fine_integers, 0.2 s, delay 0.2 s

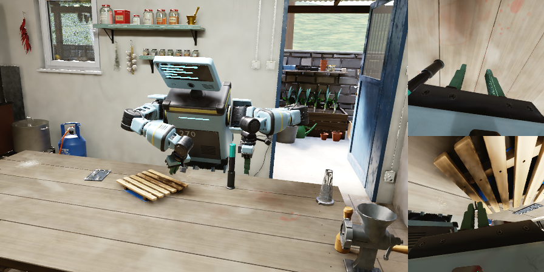R 383 -47 89, -41 -40 -82, 73 -69 -3, 8. L 449 332 172, 0 0 -100, 100 0 0, 44. Base. Camera 1818 453 691, -94 -22 -26, -24 97 3
38287,-4690,8945,25730,11216,-8264,827,44874,33218,17165,-22208,-22156,-6,4378,0,0,0

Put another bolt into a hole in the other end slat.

38625,-1763,7564,25359,10221,-8997,42,44864,33172,17186,-22214,-22161,1,4378,1,-13,0
